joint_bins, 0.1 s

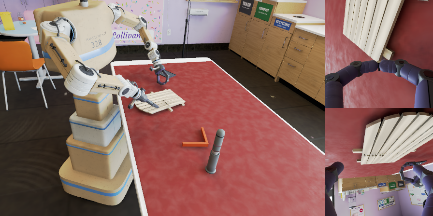R joints 71 40 -107 106 -15 -8 -9, 392 -57 107, 24 72 -65, -87 45 18, 110, tips 0 -64 146, 0 63 147. L joints 43 67 -87 104 -5 -6 79, 406 280 47, 54 -51 -67, -69 20 -70, 1, tips 0 9 130, 0 -9 131. Torso joints 526. Base. Camera 693 -1058 758, -18 81 -56, 97 25 6

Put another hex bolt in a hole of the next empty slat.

128 128 128 128 128 128 128 222 128 128 128 128 128 128 123 125 130 128 135 129 136 0 128 128 128 128 128 128 128 128 128 128
